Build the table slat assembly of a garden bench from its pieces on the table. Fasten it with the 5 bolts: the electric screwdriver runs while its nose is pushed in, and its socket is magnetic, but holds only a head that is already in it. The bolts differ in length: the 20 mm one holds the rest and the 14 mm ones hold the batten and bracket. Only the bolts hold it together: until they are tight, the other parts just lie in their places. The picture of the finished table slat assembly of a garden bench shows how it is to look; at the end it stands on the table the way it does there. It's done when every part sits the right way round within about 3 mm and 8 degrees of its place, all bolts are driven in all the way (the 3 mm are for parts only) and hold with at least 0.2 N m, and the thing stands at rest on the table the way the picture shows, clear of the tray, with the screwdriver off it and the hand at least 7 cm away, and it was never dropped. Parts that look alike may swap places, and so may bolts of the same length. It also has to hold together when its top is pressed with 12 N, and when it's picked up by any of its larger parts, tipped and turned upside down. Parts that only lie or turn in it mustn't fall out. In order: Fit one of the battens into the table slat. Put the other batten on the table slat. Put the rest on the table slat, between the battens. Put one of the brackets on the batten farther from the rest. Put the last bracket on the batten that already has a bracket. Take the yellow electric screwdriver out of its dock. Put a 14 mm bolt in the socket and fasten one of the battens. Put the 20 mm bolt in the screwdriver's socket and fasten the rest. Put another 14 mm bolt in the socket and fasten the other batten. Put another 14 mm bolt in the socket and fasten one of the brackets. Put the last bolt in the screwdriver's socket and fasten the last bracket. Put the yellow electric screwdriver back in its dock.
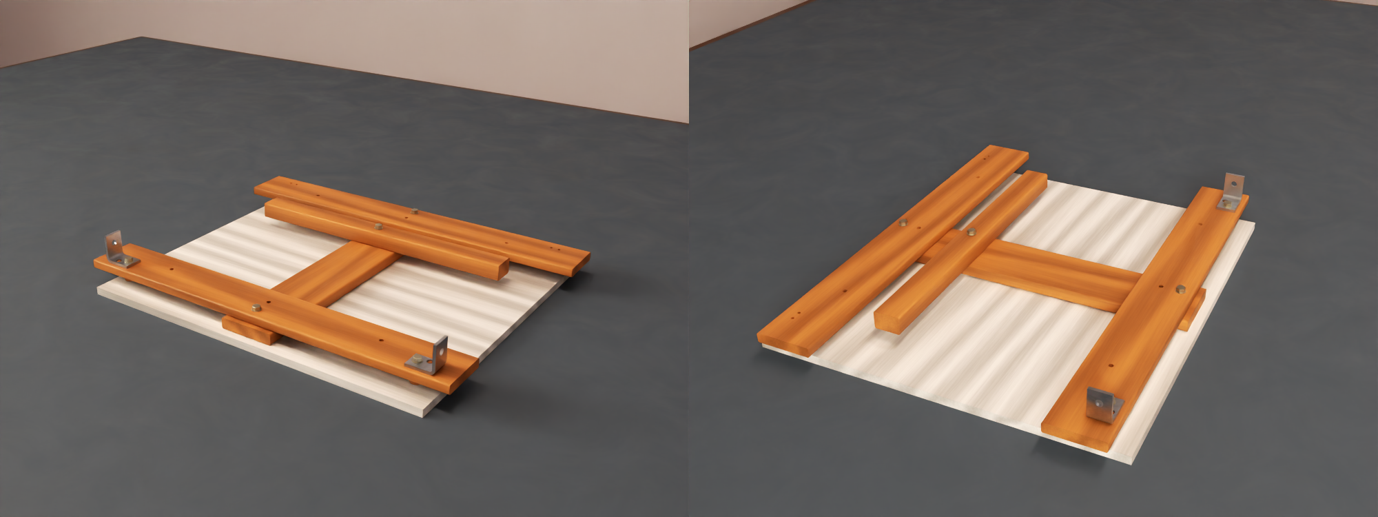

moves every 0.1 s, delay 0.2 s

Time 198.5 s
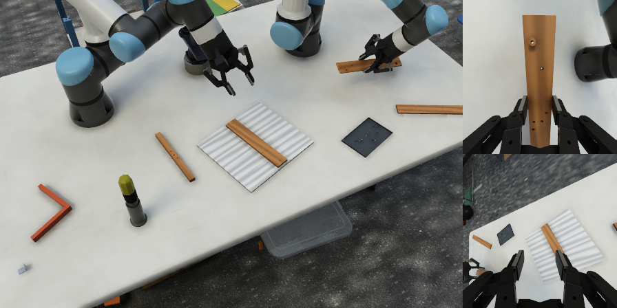C551 R506707474556577470417553480051 L607746538449578536473445579038

R530517539506501477500 L463488470517488519500
R531516539508499477500 L463488469517488519500
R533515537509498478500 L463487468518488519500
R535516537510497478500 L462487467518488519500
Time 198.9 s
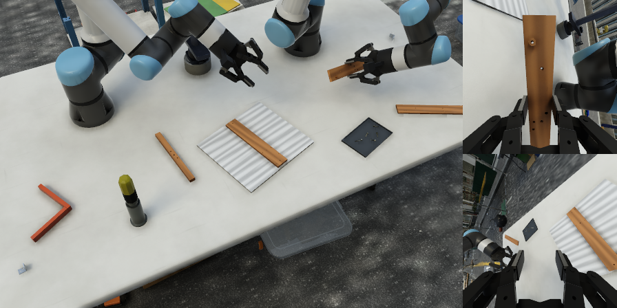C551 R519714491577558473438577488051 L591740526426552543478421558038

R535517535510497479500 L463488467518488519500
R535517533510496482500 L465490467518488519500
R531514525508496486500 L466491468518487519500
R526511515506497490500 L465490468518487518500
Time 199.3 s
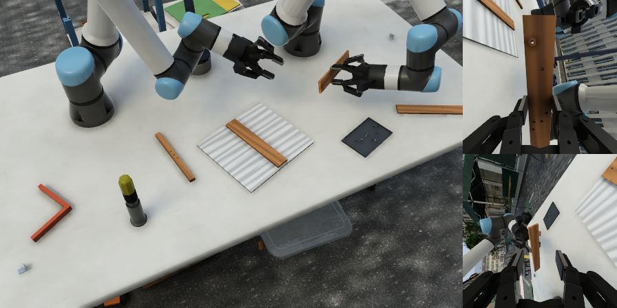C551 R533721507592536482463593499051 L575735512410519539494405532038

R519507507 L466490468517488518500
R513505502 L467491469517488517500
R508503500500499499500 L474494474514490514500
R505502500 L482495482510493510500
